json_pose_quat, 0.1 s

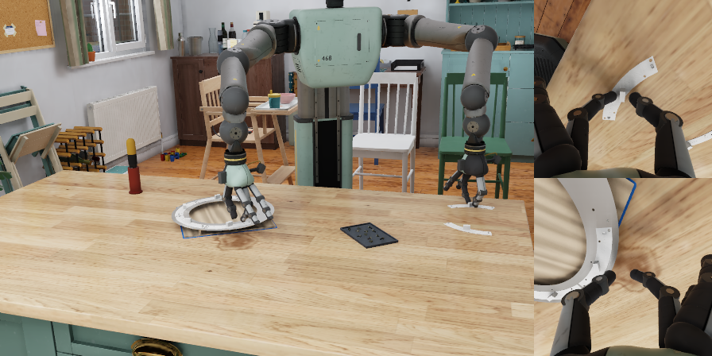R 649 -458 65, 2 0 -100, 85 53 2, 20, tips 0 -20 145, 23 102 129, 0 18 146, -23 101 131. L 604 262 21, 0 0 -100, 99 11 0, 17, tips 0 18 145, 23 -102 129, 0 -17 147, -23 -102 129. Base. Camera 2177 -644 622, -94 17 -28, 18 98 -4
{"right": {"position": [0.649, -0.458, 0.065], "rotation": [0.011, 0.486, 0.874, 0.006], "gripper": 0.020, "thumb": [0.000, -0.020, 0.145], "index": [0.023, 0.102, 0.129], "middle": [0.000, 0.018, 0.146], "ring": [-0.023, 0.101, 0.131]}, "left": {"position": [0.604, 0.262, 0.021], "rotation": [0.002, -0.666, -0.746, -0.001], "gripper": 0.017, "thumb": [0.000, 0.018, 0.145], "index": [0.023, -0.102, 0.129], "middle": [0.000, -0.017, 0.147], "ring": [-0.023, -0.102, 0.129]}, "base": [0.000, 0.000, 0.000]}

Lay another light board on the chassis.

{"right": {"position": [0.649, -0.457, 0.065], "middle": [0.000, 0.017, 0.146], "ring": [-0.023, 0.103, 0.128]}, "left": {"position": [0.604, 0.261, 0.020], "gripper": 0.012, "thumb": [0.000, 0.015, 0.145], "index": [0.023, -0.101, 0.130], "middle": [0.000, -0.013, 0.147]}}
